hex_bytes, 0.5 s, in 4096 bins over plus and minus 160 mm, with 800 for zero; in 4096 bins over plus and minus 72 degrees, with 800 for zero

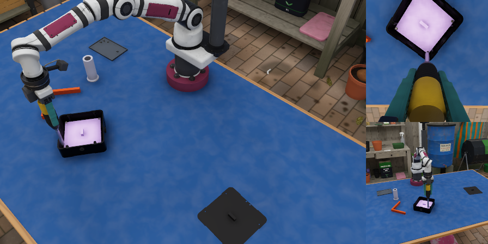R -396 779 672, -3 100 -3, 67 0 -74, 36. Camera 961, 0 77 64, 100 0 0

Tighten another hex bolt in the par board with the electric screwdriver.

80880F83B800800800AD8
